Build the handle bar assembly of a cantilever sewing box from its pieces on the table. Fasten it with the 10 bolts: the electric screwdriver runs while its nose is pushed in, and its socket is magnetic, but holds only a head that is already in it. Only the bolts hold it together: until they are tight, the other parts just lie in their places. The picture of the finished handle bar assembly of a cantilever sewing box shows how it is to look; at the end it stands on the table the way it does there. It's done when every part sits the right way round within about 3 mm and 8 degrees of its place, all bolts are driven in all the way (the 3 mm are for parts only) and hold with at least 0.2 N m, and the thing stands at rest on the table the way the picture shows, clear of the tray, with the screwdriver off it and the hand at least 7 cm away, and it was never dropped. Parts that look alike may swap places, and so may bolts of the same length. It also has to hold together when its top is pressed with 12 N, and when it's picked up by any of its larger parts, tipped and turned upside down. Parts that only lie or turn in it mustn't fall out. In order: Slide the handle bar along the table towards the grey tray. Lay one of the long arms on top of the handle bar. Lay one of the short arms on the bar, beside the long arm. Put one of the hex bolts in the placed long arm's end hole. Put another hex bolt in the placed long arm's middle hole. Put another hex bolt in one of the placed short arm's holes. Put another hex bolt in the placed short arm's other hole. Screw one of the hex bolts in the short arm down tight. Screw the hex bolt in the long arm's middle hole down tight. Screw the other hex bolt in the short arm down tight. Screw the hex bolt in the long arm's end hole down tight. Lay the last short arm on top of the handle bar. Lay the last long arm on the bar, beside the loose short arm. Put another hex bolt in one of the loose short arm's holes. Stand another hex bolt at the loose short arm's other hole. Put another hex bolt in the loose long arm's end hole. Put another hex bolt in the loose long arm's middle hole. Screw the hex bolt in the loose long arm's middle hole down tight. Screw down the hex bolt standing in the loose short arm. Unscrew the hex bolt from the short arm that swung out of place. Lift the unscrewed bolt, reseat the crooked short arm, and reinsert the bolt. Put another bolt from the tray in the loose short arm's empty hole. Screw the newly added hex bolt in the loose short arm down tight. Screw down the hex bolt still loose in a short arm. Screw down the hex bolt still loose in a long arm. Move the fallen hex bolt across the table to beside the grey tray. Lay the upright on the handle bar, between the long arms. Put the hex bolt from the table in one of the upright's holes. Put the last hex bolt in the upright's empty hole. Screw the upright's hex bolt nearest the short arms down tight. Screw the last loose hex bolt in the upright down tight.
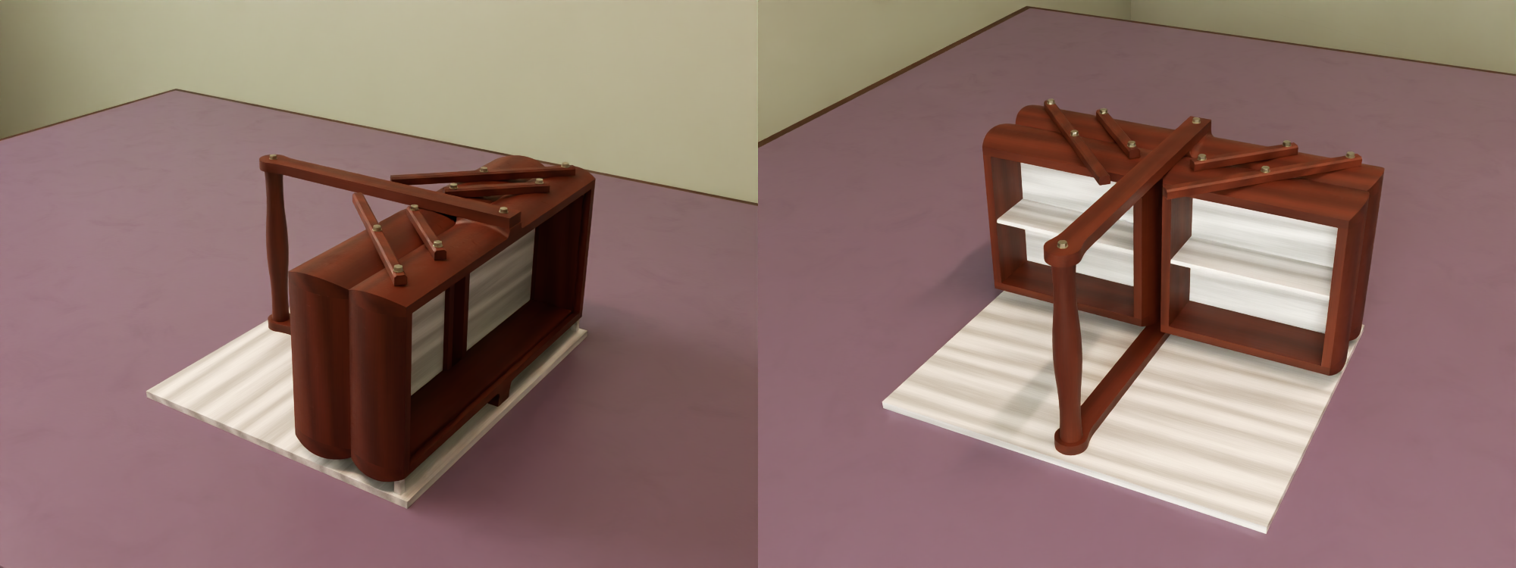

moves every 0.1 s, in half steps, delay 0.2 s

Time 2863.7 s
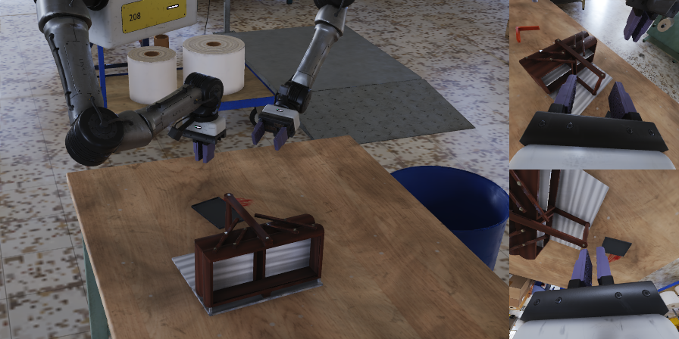C527 R475719691498600503411497546012e423674627 L515719717459537417410499544054e562642802

R500498500
hold
hold
hold
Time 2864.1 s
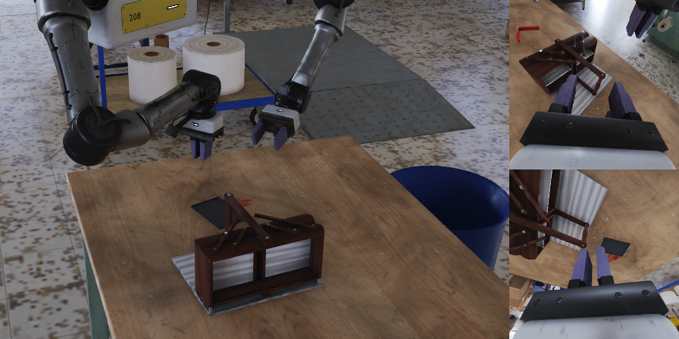C527 R475718690497600503411497546012e423674626 L515719717459537417410499544054e562642802

hold
hold
hold
hold
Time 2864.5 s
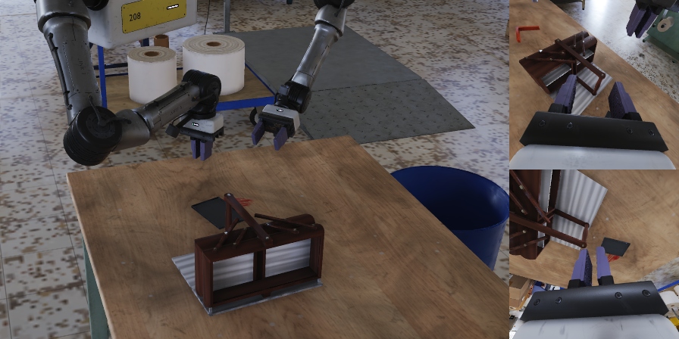C527 R475718690497600503411496546012e423674626 L515719717459537417410499544054e562642802

hold
hold
hold
hold
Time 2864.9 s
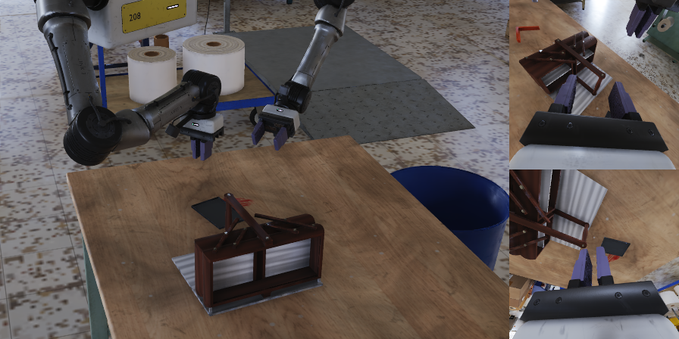C527 R475718690497600503411496546012e423674626 L515719717459537417410499544054e562642802

done
